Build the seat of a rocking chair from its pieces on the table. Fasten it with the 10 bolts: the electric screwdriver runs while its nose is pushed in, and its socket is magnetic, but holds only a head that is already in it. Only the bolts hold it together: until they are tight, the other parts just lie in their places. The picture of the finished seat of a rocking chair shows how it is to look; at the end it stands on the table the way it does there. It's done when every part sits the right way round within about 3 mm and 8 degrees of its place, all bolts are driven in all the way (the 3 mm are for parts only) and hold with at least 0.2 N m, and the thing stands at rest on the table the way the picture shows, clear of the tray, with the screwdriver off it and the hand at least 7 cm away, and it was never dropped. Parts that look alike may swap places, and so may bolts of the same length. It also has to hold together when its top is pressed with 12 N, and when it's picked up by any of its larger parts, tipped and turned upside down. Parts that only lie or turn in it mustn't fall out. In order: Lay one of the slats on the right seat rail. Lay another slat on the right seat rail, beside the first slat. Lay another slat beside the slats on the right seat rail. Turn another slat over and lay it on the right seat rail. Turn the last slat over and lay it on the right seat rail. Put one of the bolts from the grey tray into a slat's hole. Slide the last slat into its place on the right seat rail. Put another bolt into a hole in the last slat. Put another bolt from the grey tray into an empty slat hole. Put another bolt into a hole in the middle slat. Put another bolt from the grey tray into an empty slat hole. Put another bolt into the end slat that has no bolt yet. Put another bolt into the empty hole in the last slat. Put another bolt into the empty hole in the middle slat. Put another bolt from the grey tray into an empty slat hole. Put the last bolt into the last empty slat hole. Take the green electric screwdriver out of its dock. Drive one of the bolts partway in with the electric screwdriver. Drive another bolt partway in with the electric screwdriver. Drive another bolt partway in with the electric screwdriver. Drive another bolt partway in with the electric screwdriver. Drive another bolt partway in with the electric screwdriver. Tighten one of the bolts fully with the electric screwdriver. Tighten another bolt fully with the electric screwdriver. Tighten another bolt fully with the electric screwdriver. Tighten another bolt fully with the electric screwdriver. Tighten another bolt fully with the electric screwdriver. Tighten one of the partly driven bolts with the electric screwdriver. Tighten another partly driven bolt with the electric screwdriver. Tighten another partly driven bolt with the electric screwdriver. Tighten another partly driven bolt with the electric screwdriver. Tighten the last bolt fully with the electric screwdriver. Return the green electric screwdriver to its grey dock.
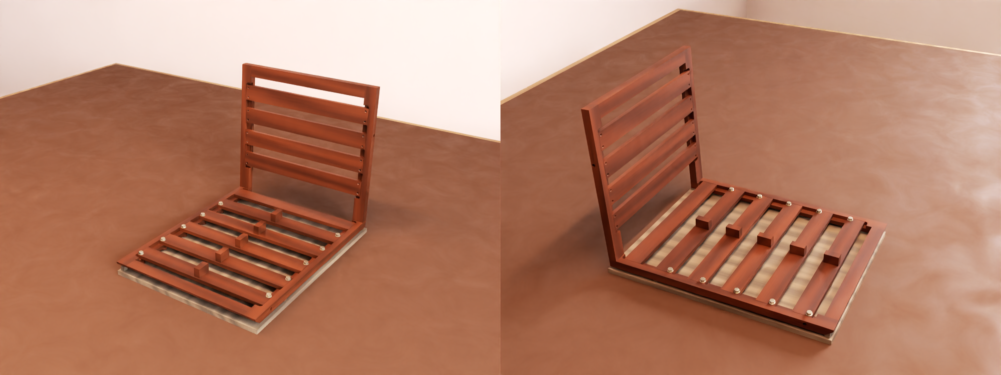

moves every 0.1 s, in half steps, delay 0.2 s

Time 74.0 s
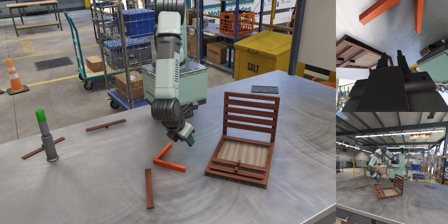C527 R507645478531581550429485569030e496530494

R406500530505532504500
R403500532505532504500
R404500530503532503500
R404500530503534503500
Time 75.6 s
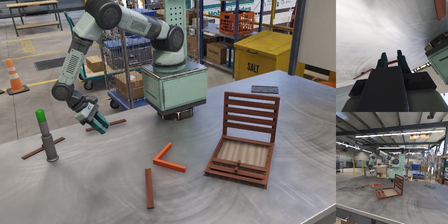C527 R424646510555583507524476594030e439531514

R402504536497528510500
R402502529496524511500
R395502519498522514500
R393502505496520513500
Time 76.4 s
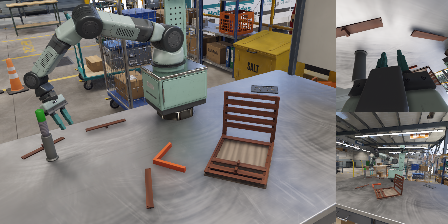C527 R380647519539591485559488579030e420542530

R437522461494502513500
R452524468497500510500
R472524476498498506500
R486520485
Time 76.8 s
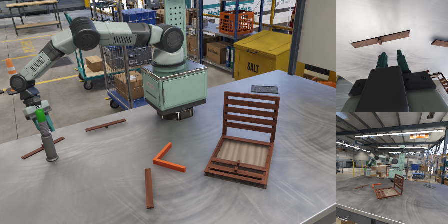C527 R363650512530593479563497577030e415554533

R494512492
R499506497499500502500
hold
hold
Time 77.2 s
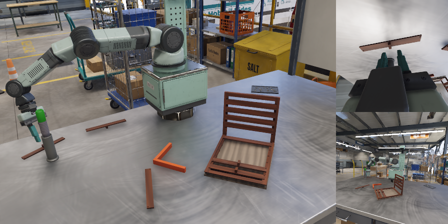C527 R358655509528594479563499578030e413561534

hold
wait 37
R500500500500500500496
R500502500
R500508500
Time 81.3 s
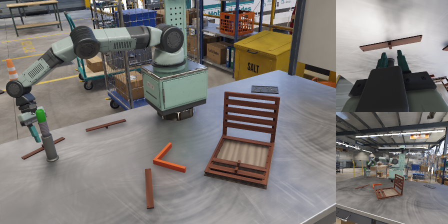C527 R358655509527594479563500578030e413561534

R501514498500502500496
R499516496
R499514496
R499512497500500500496
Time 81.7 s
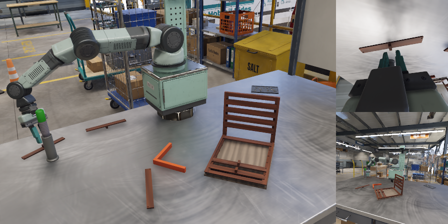C527 R358657509527594479563499577022e413562534

R501512498
R501514498
R498514499
R498512499
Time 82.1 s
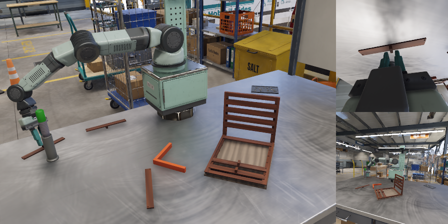C527 R358660508527594479563499577018e413565534

R500508500
R500506500
R500504500
R500504500
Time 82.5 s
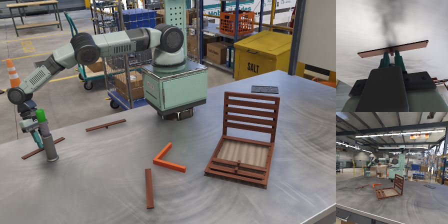C527 R358662508527594479563499577018e412567534

R499502502500500500496
hold
R500500500500500500496
R501500498500500500496
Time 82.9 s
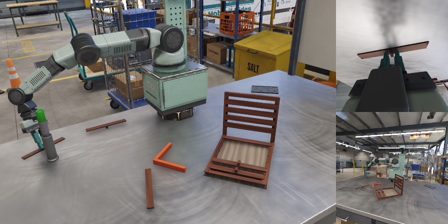C527 R358663508527594479563499577014e412568534

hold
R500500500500500500497
hold
hold
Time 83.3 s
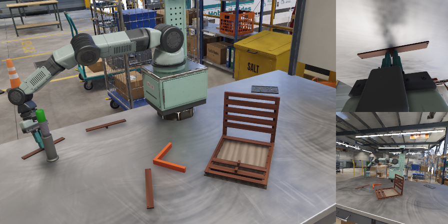C527 R358663508527594479563499577008e412568534

hold
R502494501500500500497
R502488501
R501482498
R500480500
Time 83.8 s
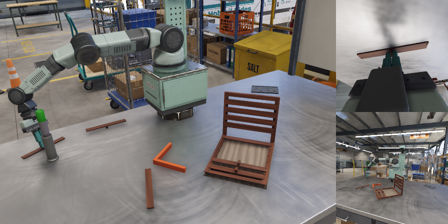C527 R358662508527594479563500577007e412567534

R500478500
R499476502
R499478502
R498484499
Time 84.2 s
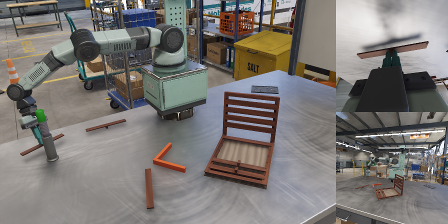C527 R358657508527594479563500577007e413564534

hold
hold
hold
hold
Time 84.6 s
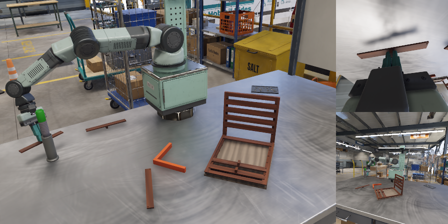C527 R358655508527594479563499577007e413561534

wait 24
R503498509
R506498521501502498500
R514494540502504494500
R525492559502506492500e503468505
R539490574506508489500
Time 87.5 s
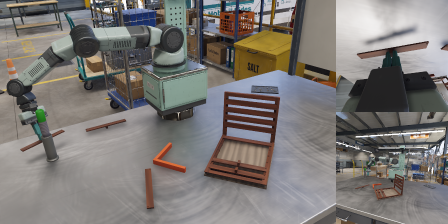C527 R359654511528594479564499577007e413560534

R554488581506508487500
R570486577507504485500
R582484564506500483500
R591484536506494483500
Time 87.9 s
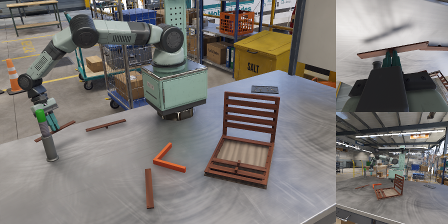C527 R369652528534592480568491573007e414551536

R603482514506488483500
R606486486507482485500
R602490464506476489500
R594494451502472492500
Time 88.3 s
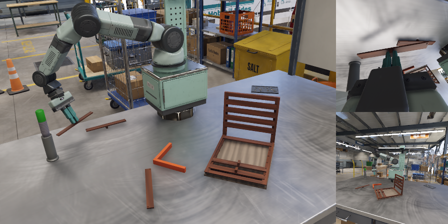C527 R390648534545588486562480576007e418540534

R587496444502472492500
R585496439504470495500
R584496437501468496500
R582496441501468496500
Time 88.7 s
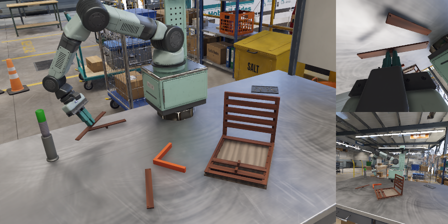C527 R410647523552586498544475586007e429534524

R584498441501468498500
R586500444501468498500
R586500444501468498500
R587500444500466500500
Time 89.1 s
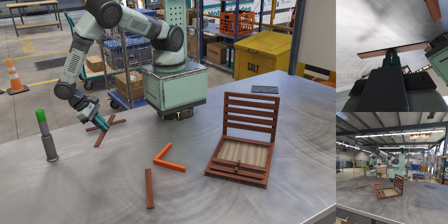C527 R428646510552585511522474594007e441530513

R584500447497466501500
R587500452498466499500
R588500455498466499500
R590500456497468501500
